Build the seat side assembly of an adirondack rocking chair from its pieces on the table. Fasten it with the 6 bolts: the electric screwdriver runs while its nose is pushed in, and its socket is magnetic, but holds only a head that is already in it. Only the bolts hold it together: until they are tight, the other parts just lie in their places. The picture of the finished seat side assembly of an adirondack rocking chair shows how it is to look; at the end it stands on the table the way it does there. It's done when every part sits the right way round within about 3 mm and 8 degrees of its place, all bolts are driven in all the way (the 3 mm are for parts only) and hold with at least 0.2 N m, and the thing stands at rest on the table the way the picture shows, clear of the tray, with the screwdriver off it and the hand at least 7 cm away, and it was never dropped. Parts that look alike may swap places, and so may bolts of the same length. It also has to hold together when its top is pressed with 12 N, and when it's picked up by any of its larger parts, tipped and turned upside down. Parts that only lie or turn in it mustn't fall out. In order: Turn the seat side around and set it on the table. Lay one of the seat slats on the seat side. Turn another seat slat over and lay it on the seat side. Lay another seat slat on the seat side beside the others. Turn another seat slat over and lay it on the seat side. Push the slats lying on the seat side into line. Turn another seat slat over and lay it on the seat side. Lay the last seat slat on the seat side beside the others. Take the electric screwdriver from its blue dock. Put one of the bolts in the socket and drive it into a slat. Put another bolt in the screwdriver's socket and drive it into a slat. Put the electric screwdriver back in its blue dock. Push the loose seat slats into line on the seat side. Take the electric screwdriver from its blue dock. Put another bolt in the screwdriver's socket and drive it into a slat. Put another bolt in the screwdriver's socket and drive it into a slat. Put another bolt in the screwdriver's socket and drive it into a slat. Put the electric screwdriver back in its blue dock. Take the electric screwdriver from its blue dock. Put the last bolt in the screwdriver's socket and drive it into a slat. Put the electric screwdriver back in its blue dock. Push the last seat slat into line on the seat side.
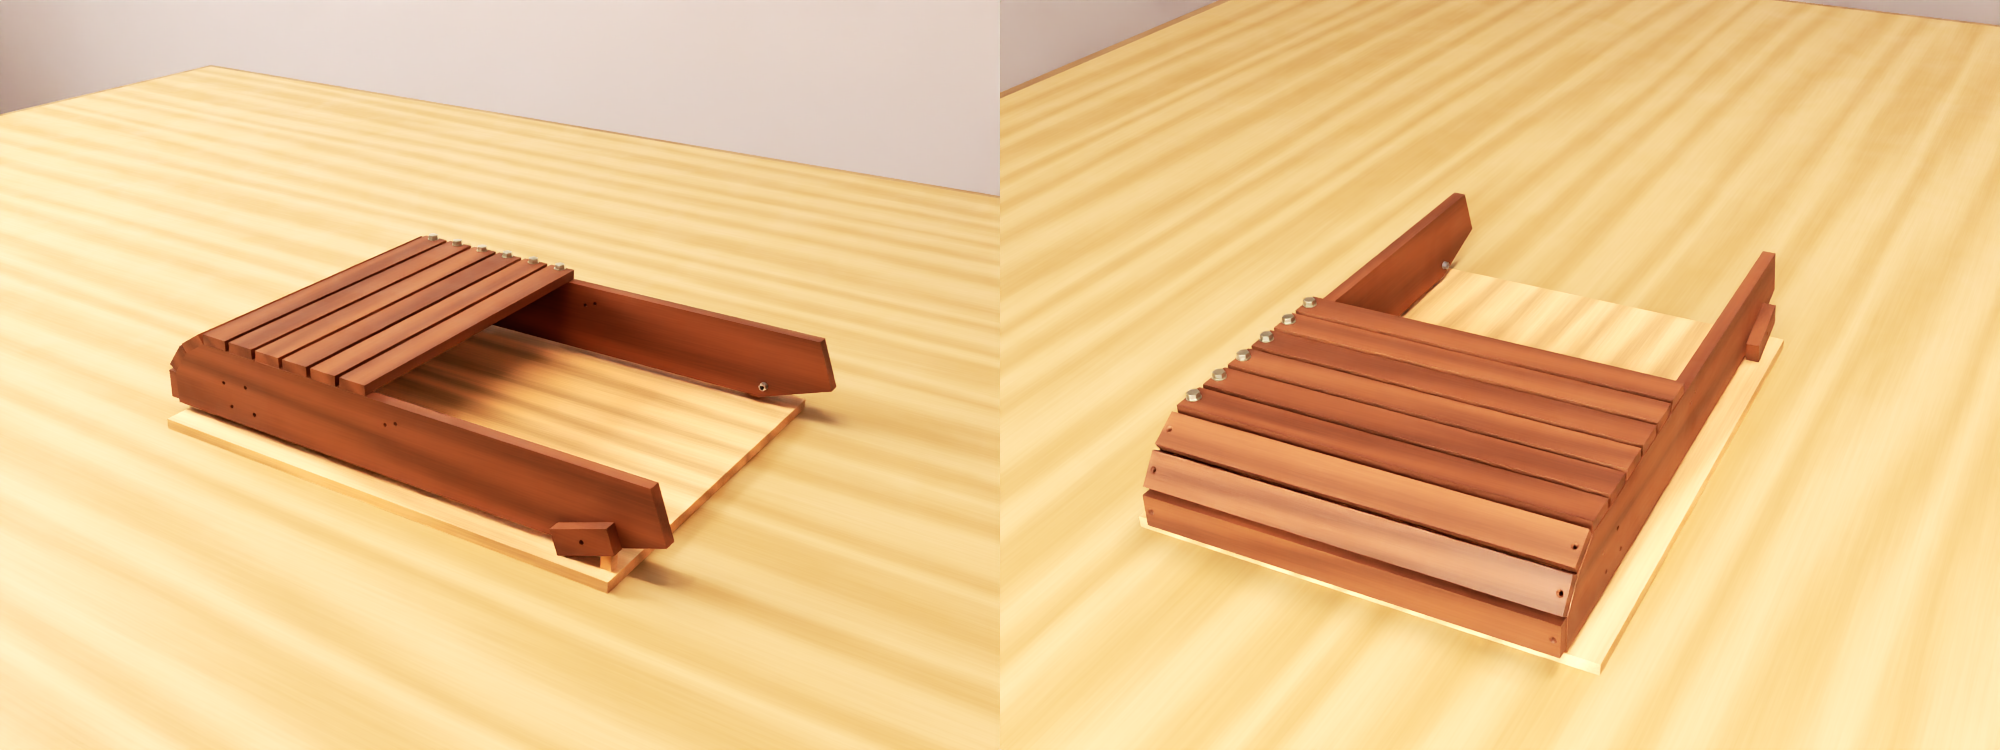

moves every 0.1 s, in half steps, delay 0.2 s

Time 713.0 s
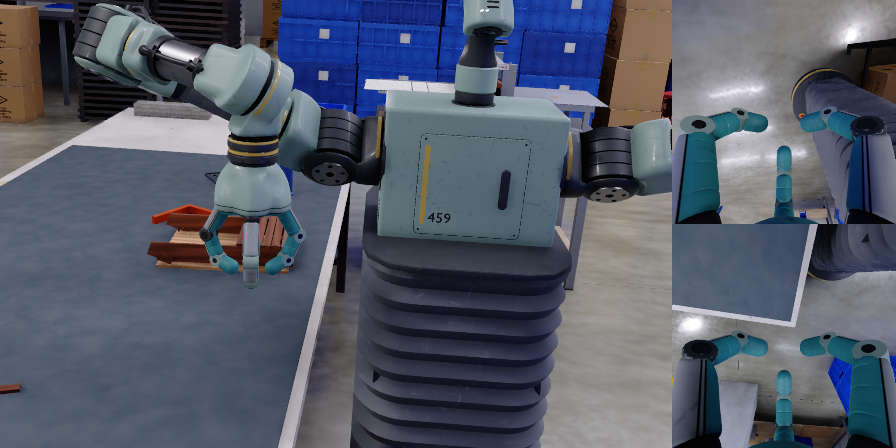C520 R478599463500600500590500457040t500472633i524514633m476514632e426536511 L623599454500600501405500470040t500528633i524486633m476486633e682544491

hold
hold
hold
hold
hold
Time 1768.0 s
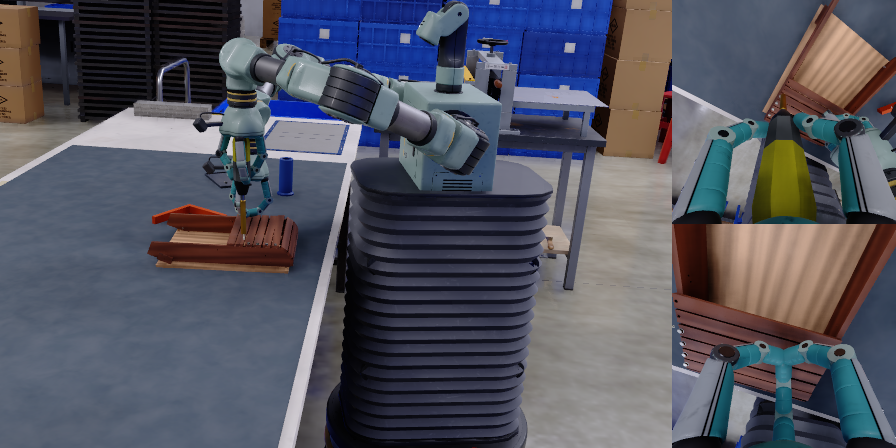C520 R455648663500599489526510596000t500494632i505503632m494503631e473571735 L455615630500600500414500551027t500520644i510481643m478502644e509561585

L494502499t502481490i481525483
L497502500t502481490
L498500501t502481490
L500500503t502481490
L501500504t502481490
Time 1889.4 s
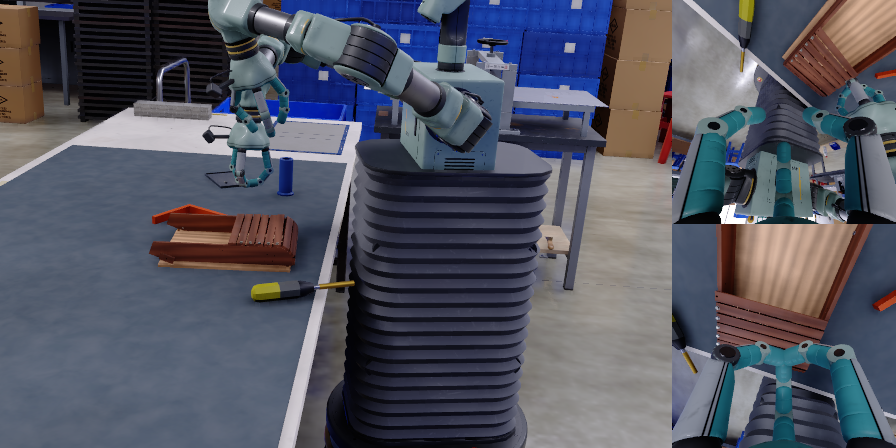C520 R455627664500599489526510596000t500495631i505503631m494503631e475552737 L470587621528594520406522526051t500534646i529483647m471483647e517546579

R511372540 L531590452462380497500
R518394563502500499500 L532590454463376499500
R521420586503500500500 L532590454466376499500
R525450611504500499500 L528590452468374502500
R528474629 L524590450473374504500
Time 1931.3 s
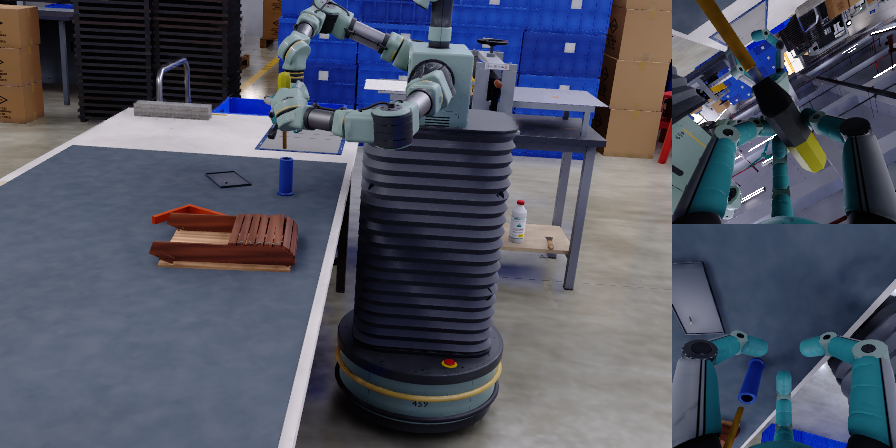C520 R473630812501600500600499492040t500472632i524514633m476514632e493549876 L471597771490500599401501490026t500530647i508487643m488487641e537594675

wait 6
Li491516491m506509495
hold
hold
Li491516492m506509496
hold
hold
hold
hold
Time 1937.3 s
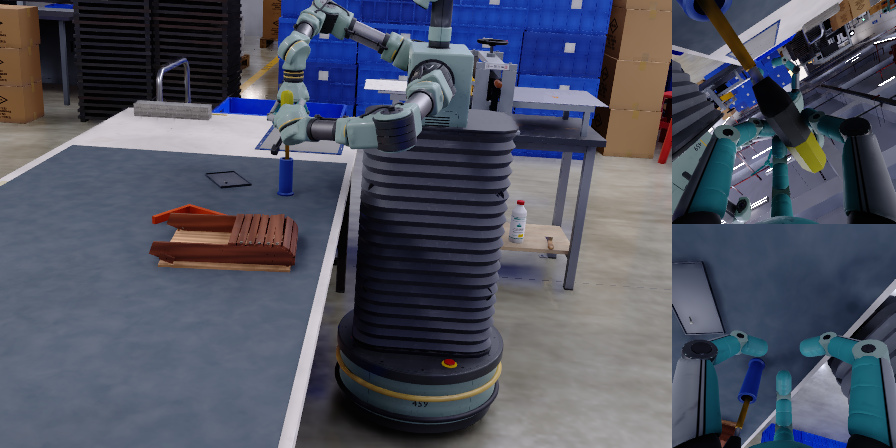C520 R473630812501600500600499492040t500472632i524514633m476514632e493549876 L473610770490507599401500490026t500530647i508487643m489487641e538595675

Li491516492
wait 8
L503498503
L501502502
L500508503
L501518502
R501498502 L501528502
L504538502
L504544502
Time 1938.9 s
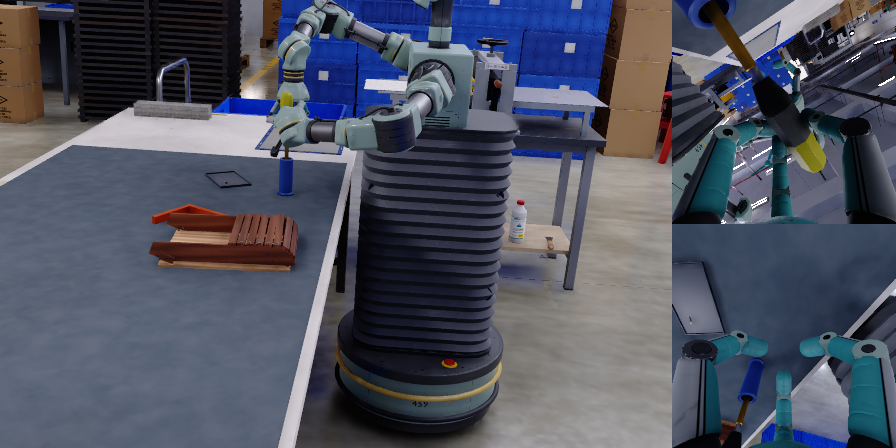C520 R473630812501600500600499492040t500472632i524514633m476514632e493549876 L473612770490507599401500490026t500530647i508487643m489487641e538596675

L504546505
L504546505m506510495
L504542505
L501536502
L501528502
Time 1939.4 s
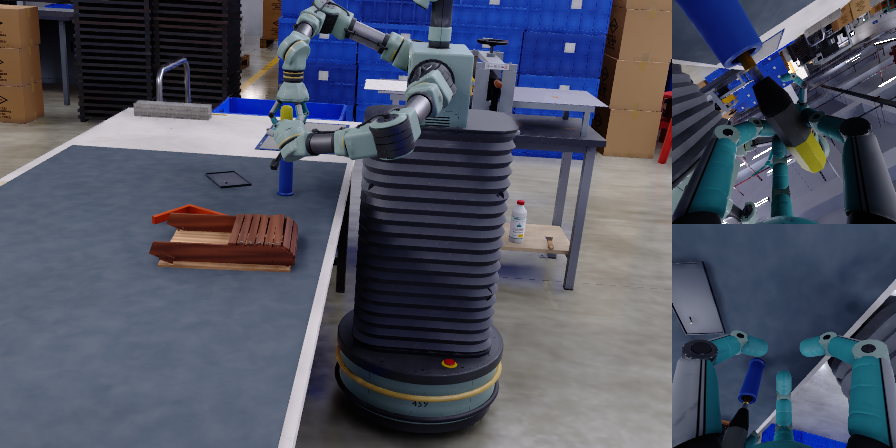C520 R472630812501600500600499492040t500472632i524514633m476514632e493549876 L473622770490507599401500490026t500530647i508487643m489487641e537600676

L500522500
L501516502
L500510500
L501504502
L503500500
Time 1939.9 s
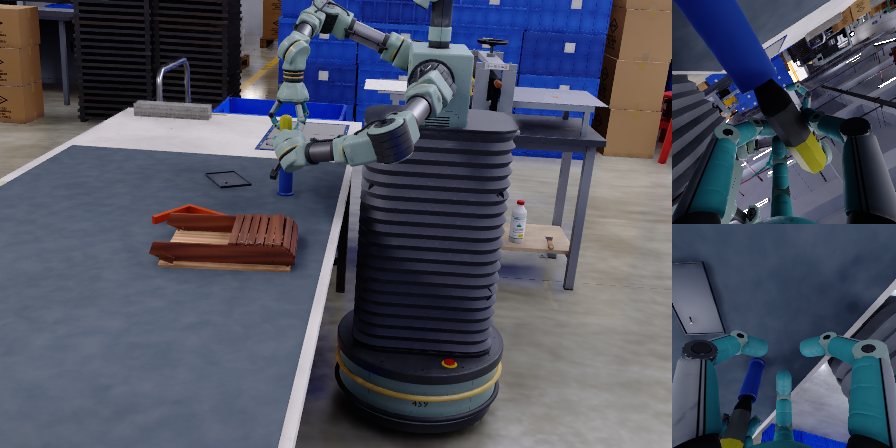C520 R472630812501600500600499492040t500472632i524514633m476514632e493549876 L472627770490507599401500489026t500530647i508487643m489487641e537603677

hold
hold
hold
hold
hold
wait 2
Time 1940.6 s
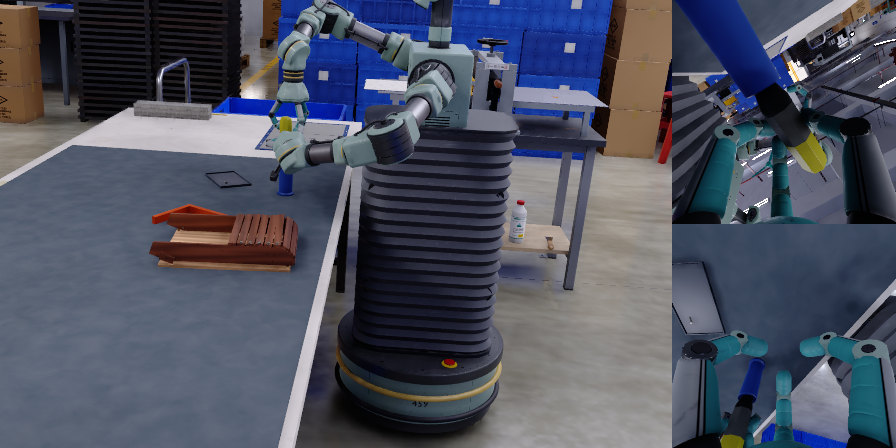C520 R472630812501600500600499492040t500472632i524514633m476514632e493549876 L473628770489507599401500489026t500530647i508487642m489487641e537603677

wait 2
L503498503t500486495i495510495m504506497
Lt500498499i499502499m501501499
Lt500501500i501499500m499499500
Lt500502500i502499500m498499500
Lt500503500i503499500m497499500
Lt500505500i509497501m492497502
Lt500509499i520493503m485496504
Lt500505499i521496503m485496504
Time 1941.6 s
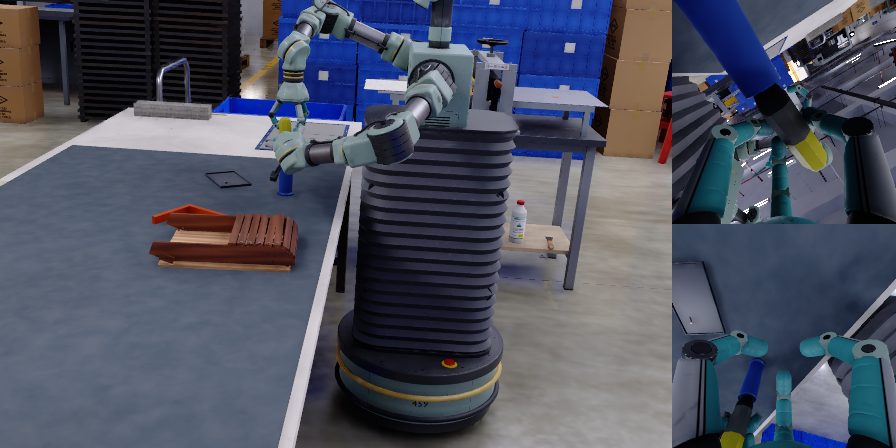C520 R472630812501600500600499492040t500472632i524514633m476514632e493549876 L473628770489507599401500489032t500534647i511484643m487485641e537603677

Lt500501500m487497504
Lt500498500i507501501
Lt500505500i508497501m490496501
Lt500514500i514493501m484493501
Lt500514500m486493500
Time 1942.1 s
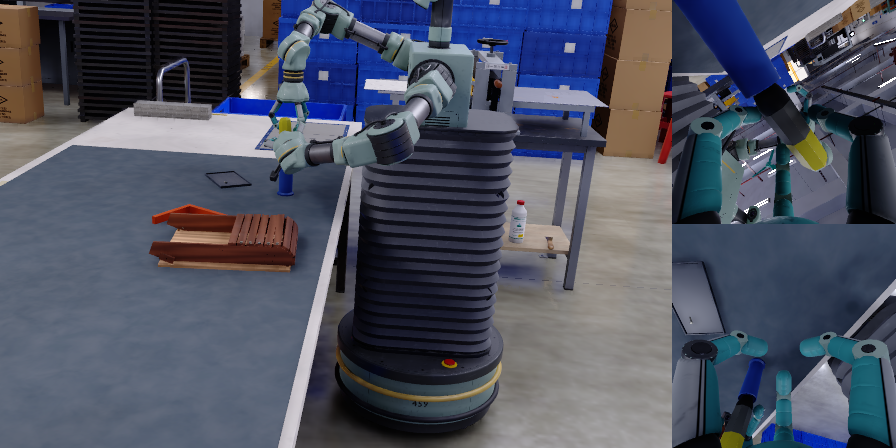C520 R472630812501600500600499492040t500472632i524514633m476514632e493549876 L473628770489507599401500489058t500538647i532481646m469481646e537603677

hold
hold
L501496502
hold
hold
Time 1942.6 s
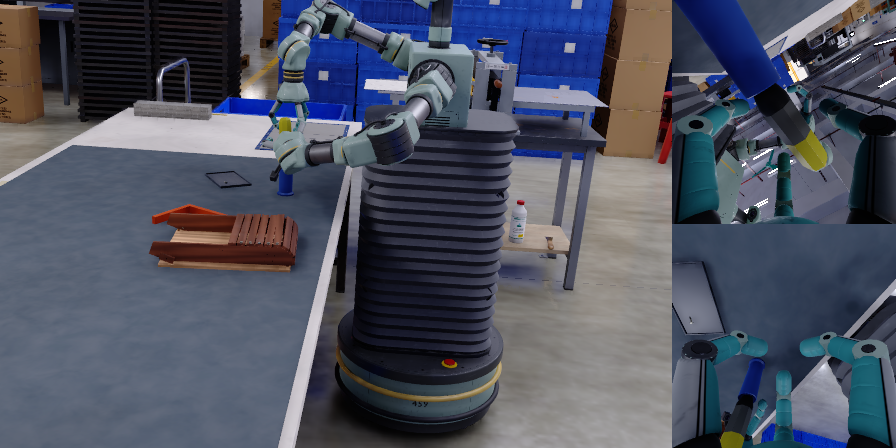C520 R472630812501600500600499492040t500472632i524514633m476514632e493549876 L472628770489507599401500489089t500553647i545474647m454474646e537603677

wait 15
L503496497
L504496492
L504496479
L505494468
L504492458
L504490451
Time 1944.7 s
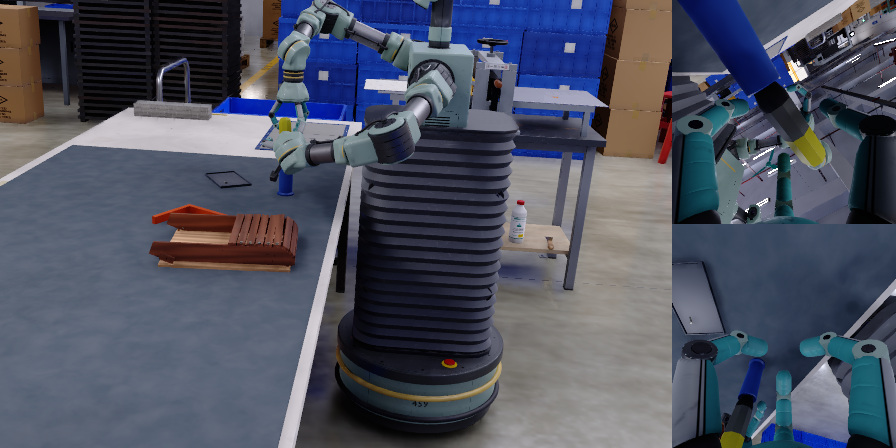C520 R472630812501600500600499492040t500472632i524514633m476514632e493549876 L473627767489507599401500489089t500553647i545474647m454474646e538602676

L502474452
L496454457
L488422469
L479394481
L471372493
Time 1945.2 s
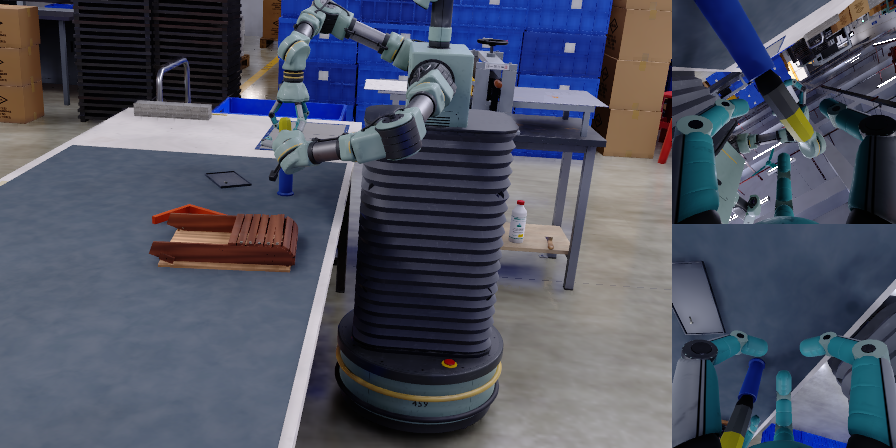C520 R472630812501600500600499492040t500472632i524514633m476514632e493549876 L472622758489507599401500489089t500553647i545474647m454474646e541598674

L469360500e477466503
L467358504
L470360504
L473368504
L474378506
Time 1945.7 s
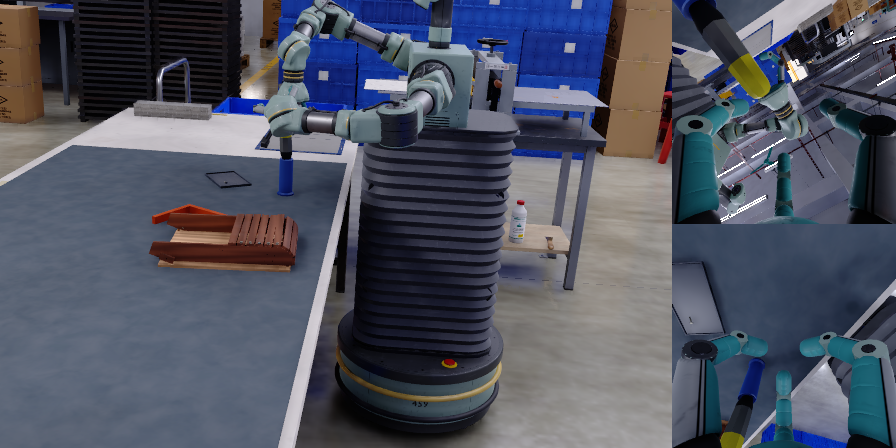C520 R472630812501600500600499492040t500472632i524514633m476514632e493549876 L466597757490507599401500490089t500553647i545474647m454474646e538591674

L479402506
L485426504
L494454505
hold
hold
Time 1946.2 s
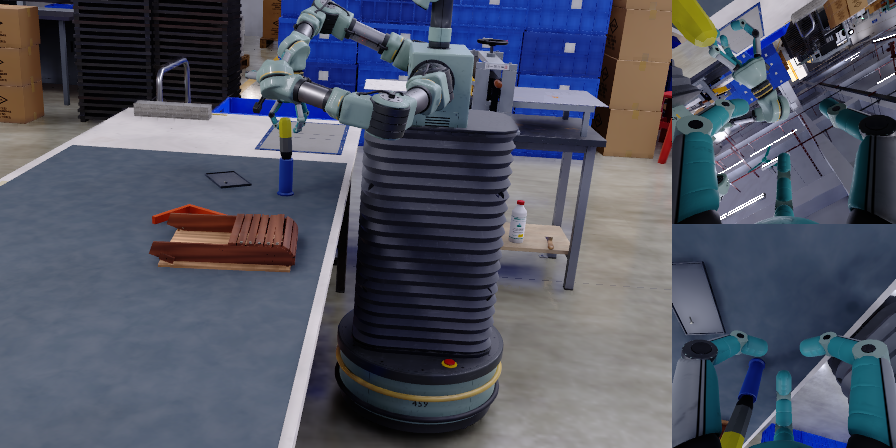C520 R472630812501600500600499492040t500472632i524514633m476514632e493549876 L462578758490507599401500490089t500553647i545474647m454474646e533588676

hold
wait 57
R504498505 L503496503498500501500t500496500i497502500m504502500
R507494512 L504498505493500503500t500495500i496503500m505503500
R511490527 L505500506484500505500t500491500i493505500m508505500
R517480550 L510504512471502508500t500498500i498501500m502502500
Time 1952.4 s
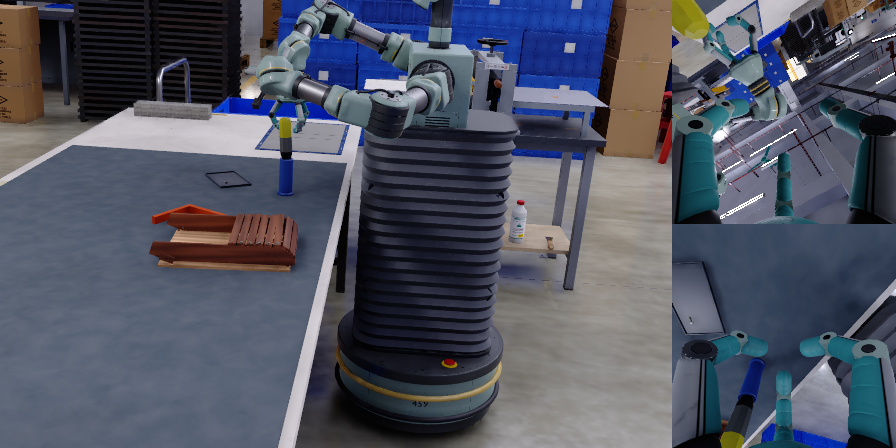C520 R473630812501600500600499492040t500472632i524514633m476514632e493549877 L461577758490507599401500490086t500551647i544474647m456474646e533588676

R524472574e523472566 L514508517456504512500t500492499i490505499m510506499
R532462597498500501500 L518512522441508517500t500486497i482510496m518510496
R538456613 L519514523428510519500t500478495i474515492m526515492
R543452622 L519514526422512522500t500479494i476514491m524514491
R545450626 L517516527418514520500t500505502i508496503m492495503
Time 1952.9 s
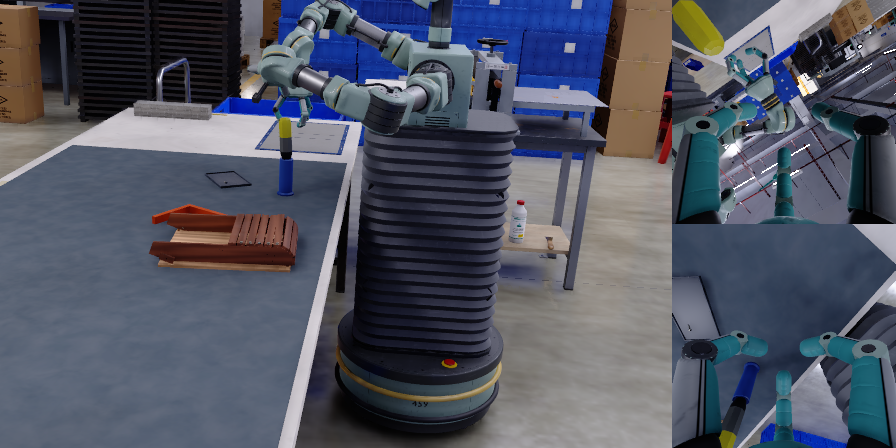C520 R476625824500600500600500492040t500472632i524514633m476514632e498544891 L463580760491530595401490494054t500537645i530483645m471483645e529582678

R542450625 L517518527418518520500
R541450627 L517520527417522516500
R541448627 L520520528417524516500e432414563
R542448628503500500500 L520520528418526513500
R544446627 L521522529418528510500
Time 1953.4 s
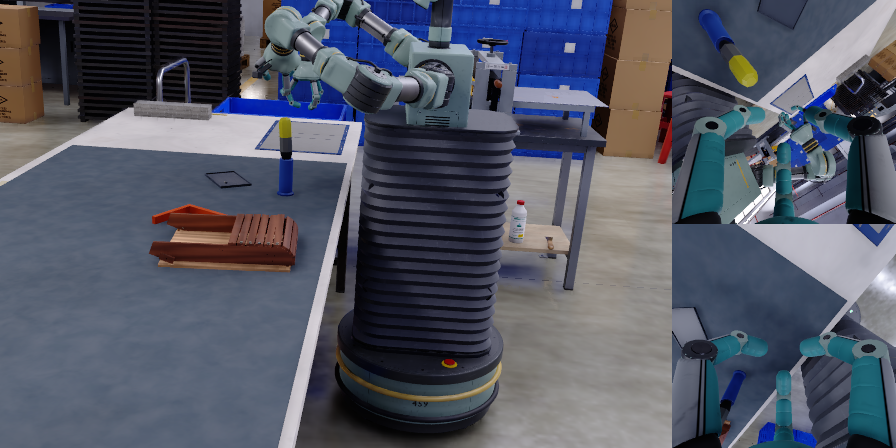C520 R483616848500600499600500492040t500472632i524514633m476514632e512539914 L467586764494575566403480514057t500538646i532482646m469482646e518570686

R544446627501500502500 L523522528420530506500
R544446627e607496588 L520522525427528502500
R541448624 L518518522436524500500
R538452613 L514514517450518499500
R532458597 L510508512465514498500
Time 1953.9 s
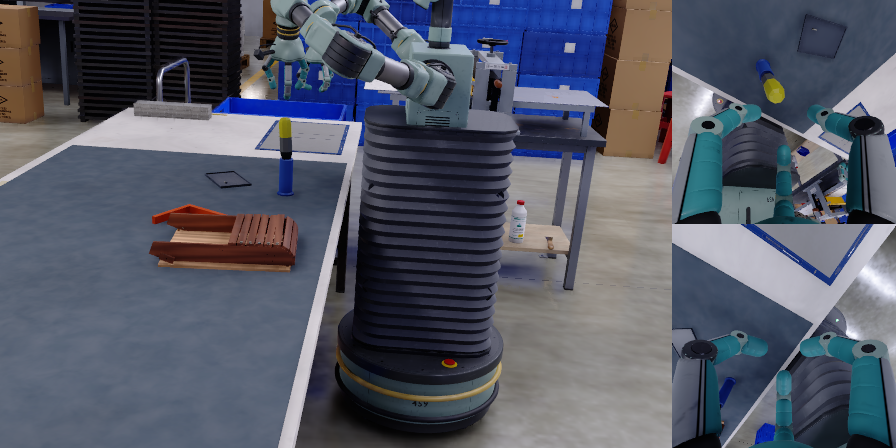C520 R491606874499600499600501492040t500472632i524514633m476514632e533537934 L470591768498598520409490541060t500538646i533481647m467481646e506552701

R523470576 L507504505479508499500
R516480554
R508488529 L502500499
hold
R503496503
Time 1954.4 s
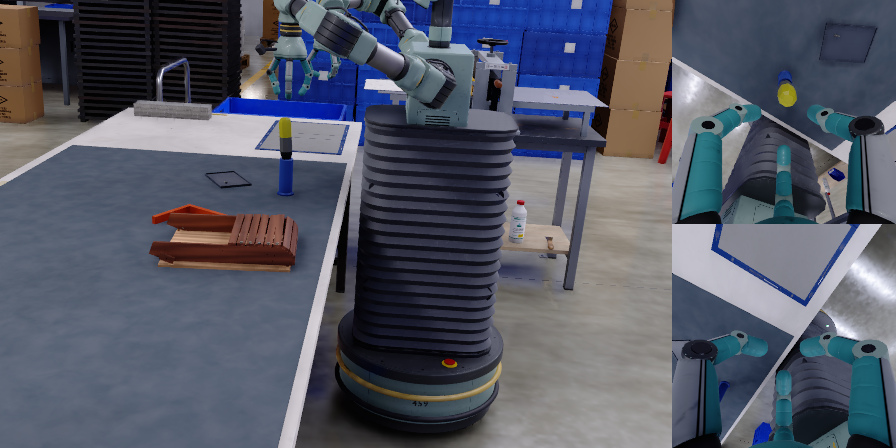C520 R496600891499600499600501492040t500472632i524514633m476514632e546540942 L472593770500600500413500549060t500538646i533481647m467481646e503547708

hold
hold
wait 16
L503502500
L500512500
L498528501
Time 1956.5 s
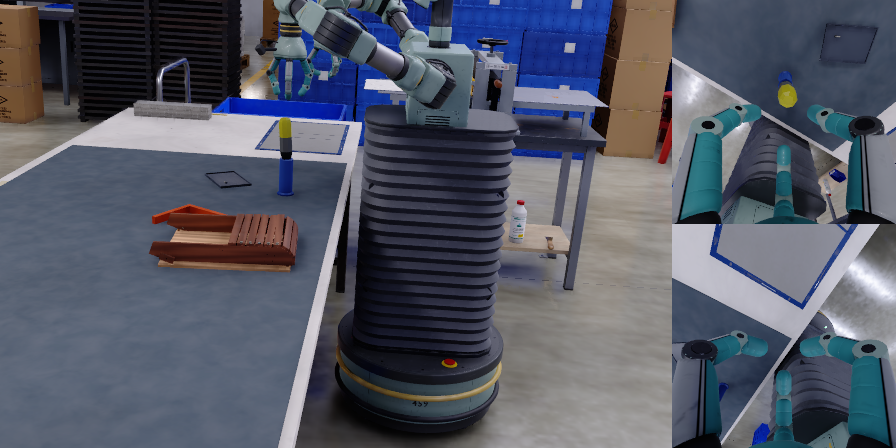C520 R496599892499600500600501492040t500472632i524514633m476514632e546540943 L472593770500600500413500549060t500538646i533481647m467481646e503547708

L494550502
L493568503
L493582501
L496588501
L499592498
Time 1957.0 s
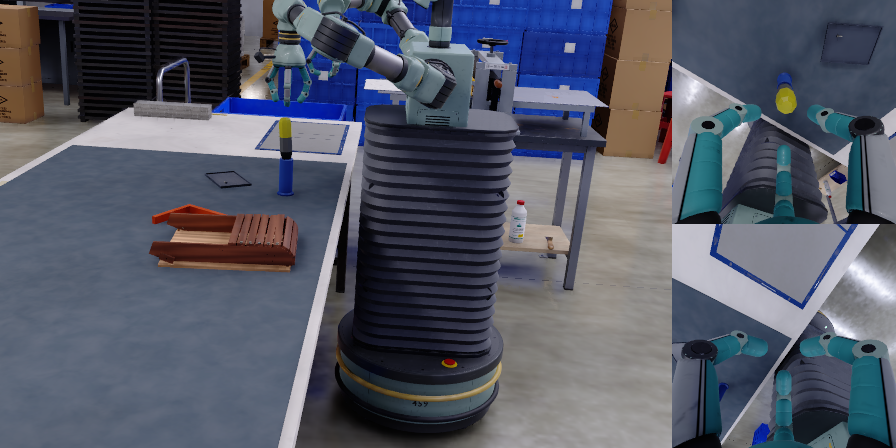C520 R496599892499600500600501492040t500472632i524514633m476514632e546540943 L470601770500600500413500549060t500538646i533481647m467481646e501553708

L499592498
L502588499
L503582500
L504572499
L503564497
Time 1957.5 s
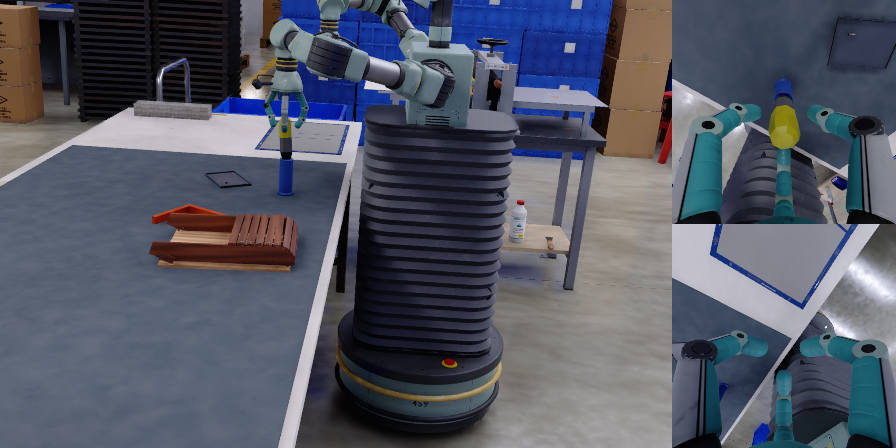C520 R496599892499600500600501492040t500472632i524514633m476514632e546540943 L470620770500600499413500549060t500538646i533481647m467481646e498563706

L500556497
L500546497
L502534499
L503522497
hold
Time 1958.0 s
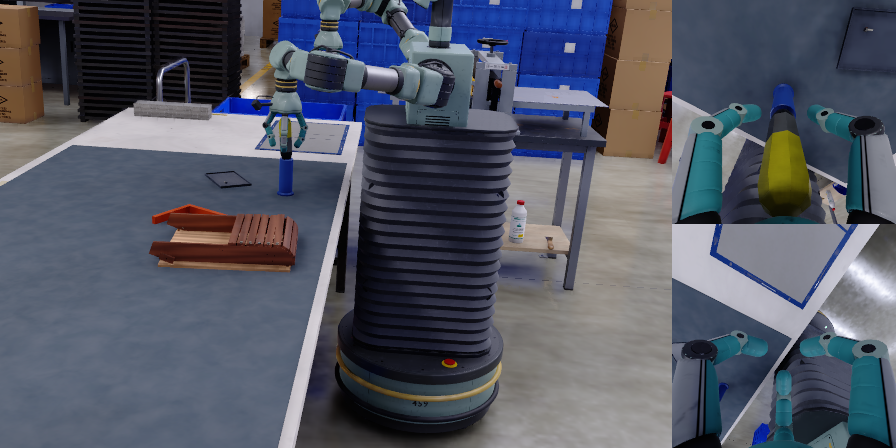C520 R496599892499600500600501492040t500472632i524514633m476514632e546540943 L470632770500600500413500549060t500538646i533481647m467481646e497570706

hold
hold
Lt500494500i494503500m505503500
Lt500489500i489506500m510506500
Lt500489500
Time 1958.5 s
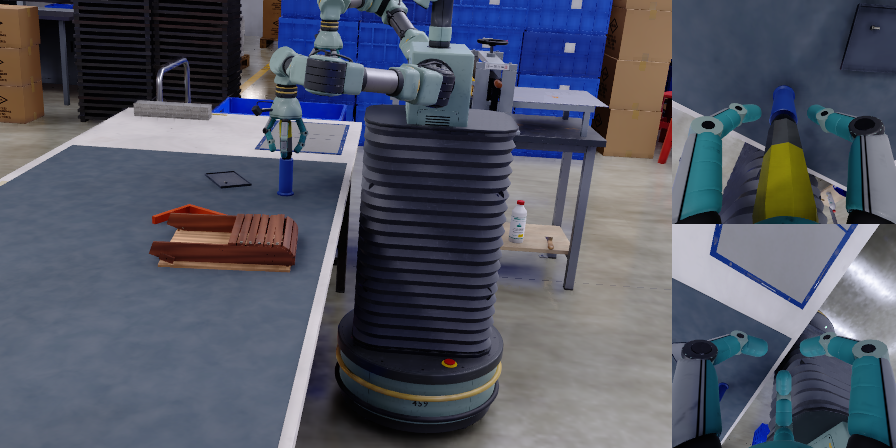C520 R496599892499600500600501492040t500472632i524514633m476514632e546540943 L470634770500600500413500549058t500537646i532482647m468481646e497571705

Lt500489500i489506500m510506500
Lt500498500i497502499m502502500
Lt500492496i488507494m513507494
Lt500484491i478513485m525514485
L500500497500500500500t500475486i469518477m534520476
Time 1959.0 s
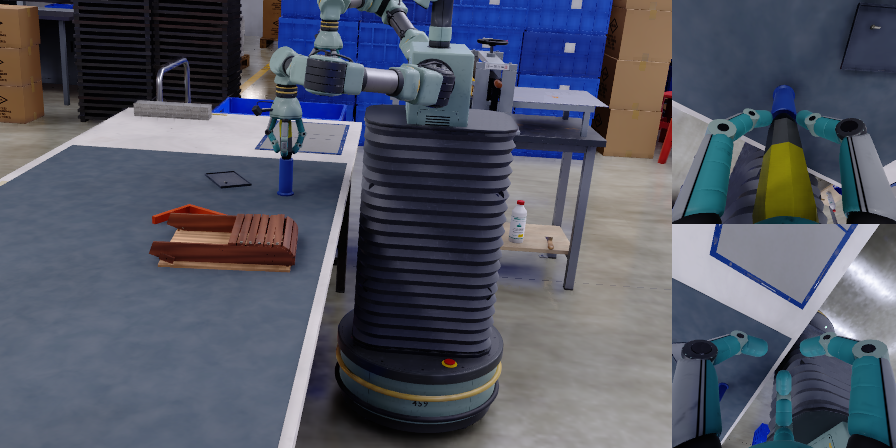C520 R496599892499600500600501492040t500472632i524514633m476514632e546540943 L470634770500600500413500549033t500524646i519489645m476486647e497571705

L499498498t500478488i471516479m534519476
Li472515480
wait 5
Lt500480489
hold
hold
hold
Li472514481
hold
hold
Li472514480
hold
hold
hold
hold
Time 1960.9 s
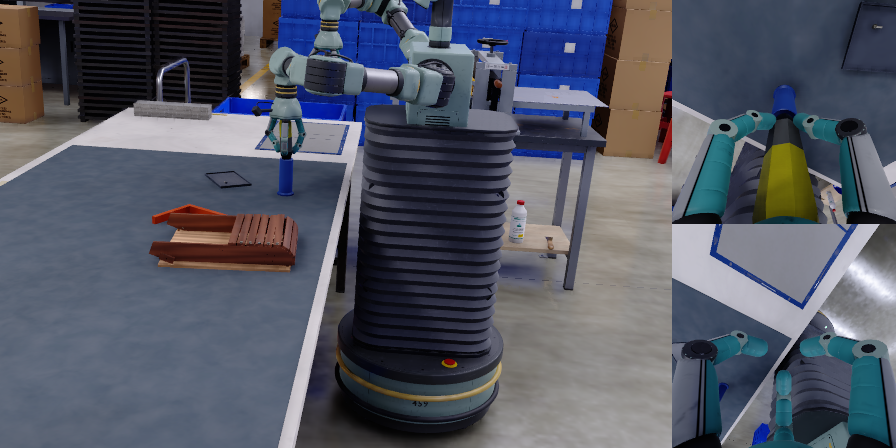C520 R496599892499600500600501492040t500472632i524514633m476514632e546540943 L470634770501600499413501549028t500521643i516491644m477487645e497571705

hold
L500496500i472513480
L500492500
L501484502
L501468502
L501450502
L504428502
L506412501
L506398501
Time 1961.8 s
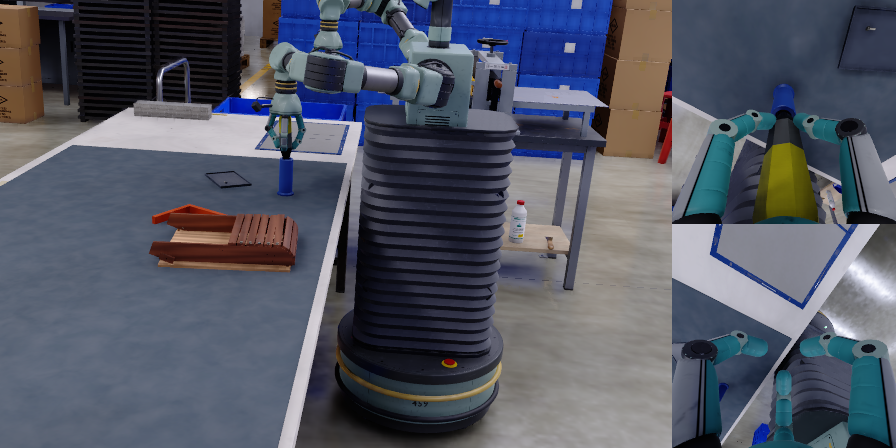C520 R496599892499600500600501492040t500472632i524514633m476514632e546540943 L470629770500600500413500549027t500521644i517491644m478487645e497568706

L502388499
L500382497
L499382498i471512480m533520476
L500390500
L501404502
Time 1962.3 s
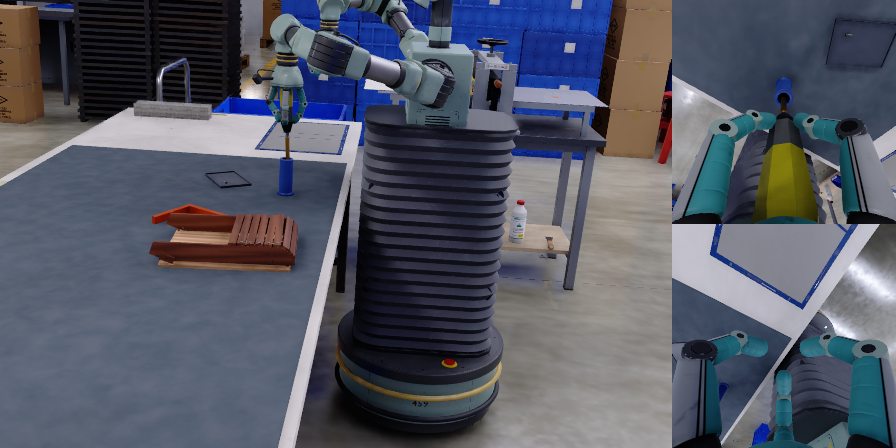C520 R496599892499600500600501492040t500472632i524514633m476514632e546540943 L470608770500600500413500549027t500521644i517491644m478487645e500556707

L503426503
L504446502m534519476
L503468500
hold
hold
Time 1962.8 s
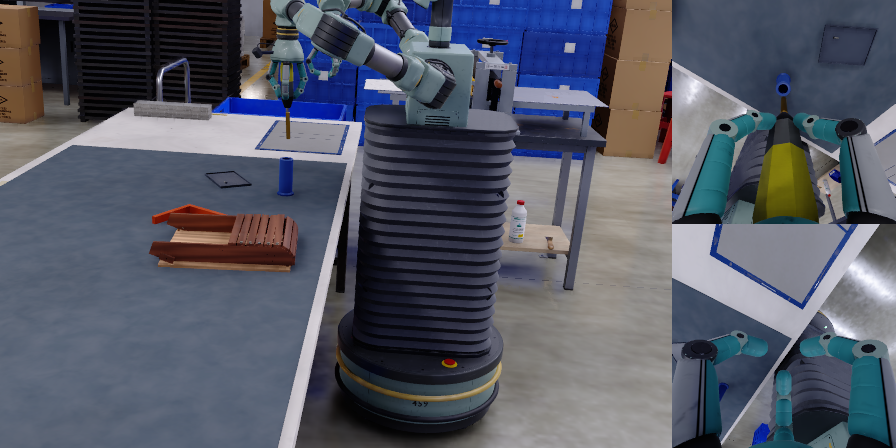C520 R496599892499600500600501492040t500472632i524514633m476514632e546540943 L470594770500600500413500549027t500521644i516491644m478487645e502547709

hold
Li471511480
hold
hold
hold
hold
hold
Lm534520475
hold
hold
hold
hold
hold
Li471511481
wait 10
Lm535520474
hold
Li471510481
Lt499481490
hold
hold
hold
hold
hold
hold
hold
hold
hold
Lm535520473
hold
Lt499481490
Lt499481490
Lt499481490
Lt499481490
Lt499481490
Lt499481490
Lt499481490
Lt499481490
Lt499481490
Lt499481490m536521473
Lt499481490
Lt499481490
Lt499481490
Lt499481490
Lt499481490
Lt499481490
Lt499481490
Lt499481490m536521472
Lt499481490
Lt499481490i472510482
Lt499481490
Lt499481490
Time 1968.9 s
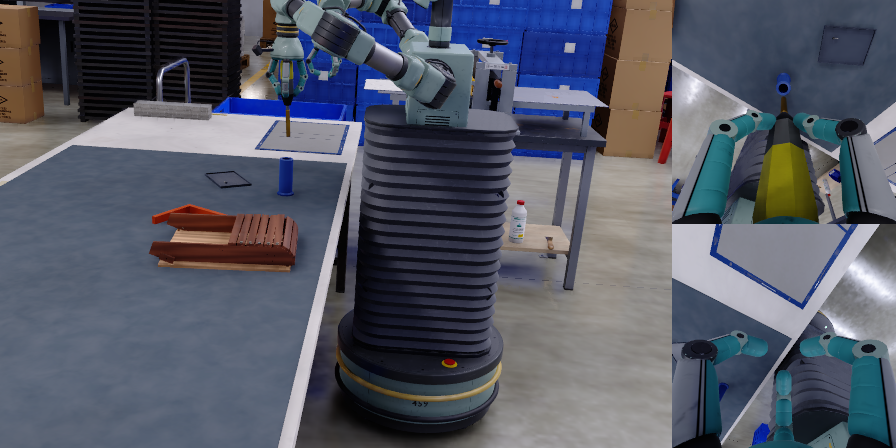C520 R496599892499600500600501492040t500472632i524514633m476514632e546540943 L470594770500600500413500549027t500521644i516491644m478487645e502547709

Lt499481490
Lt499481490
Lt499481490
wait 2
Li472509482
hold
Lt499482491
Lt499482491
Lt499482491
Lt499481490
Lt499481490
Lt499482490
Lt499482490
Lt499482490m537520471
Lt499482490
Lt499482491
Lt499482491m536521472
Lt499482491
Lt499482491
Lt499482490
Lt499482490
Lt499482490
L503500500t499482490
L503508500
L503522500500500503500t499482491
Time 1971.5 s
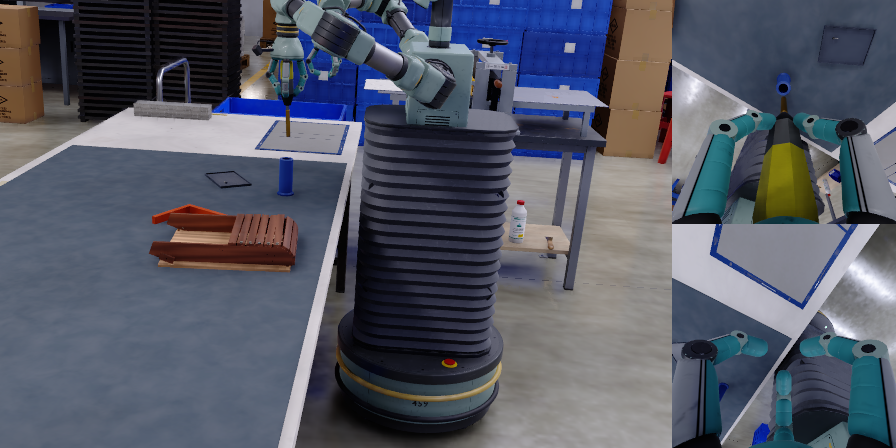C520 R496599892499600500600501492040t500472632i524514633m476514632e546540943 L470594770500600500413500549027t500521644i516491644m478487645e502547709

L503536500t499482491
L504550499499500506500t499482491
L504560499499500506500t499482490
L506566498499500506500t499482490m537520471
L506566498499500506500t499482490
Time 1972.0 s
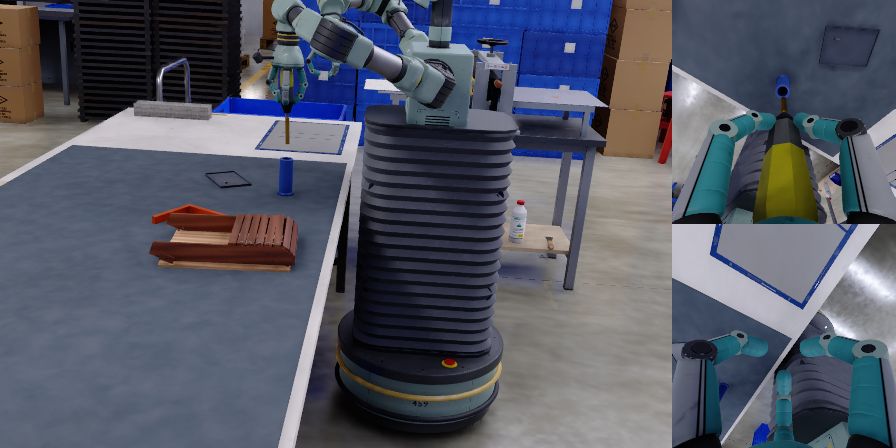C520 R496599892499600500600501492040t500472632i524514633m476514632e546540943 L470602770498600499413499549027t500521644i516491644m478487645e501552708

L509564498t499482491
L507562497t499482491m536521472
L506562498t499482491
L504564499t499482491
L504564502t499482491
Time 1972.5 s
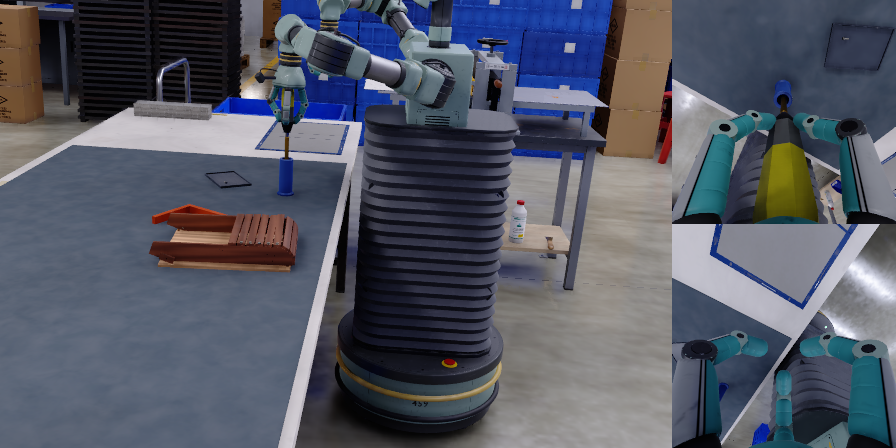C520 R496599892499600500600501492040t500472632i524514633m476514632e546540943 L470615770496600499413497549027t500521644i516491644m478487645e499560706

L503564500t499482491
L503560500t499482491m537521471
L502556499t499482491
L503544500t499482491
L502534499t499482491m536520472
